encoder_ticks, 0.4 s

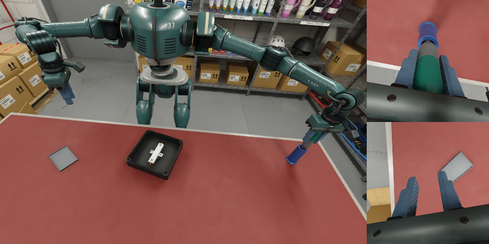R joints 91 65 -80 113 -86 99 -61, 410 -290 257, 0 -1 -100, 94 35 0, 30. L joints 73 68 -69 36 -98 88 -33, 424 687 160, 0 0 -100, 0 -100 0, 30. Torso joints 397. Base. Camera 900 166 677, -70 -2 -71, -7 100 5
3078,2782,1133,3339,1068,3176,1353,30,2884,2818,1263,2460,931,3051,1678,30,397,0,0,2048

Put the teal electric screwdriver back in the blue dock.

3078,2783,1132,3339,1068,3176,1353,30,2873,2814,1264,2455,936,3041,1676,0,397,0,0,2048
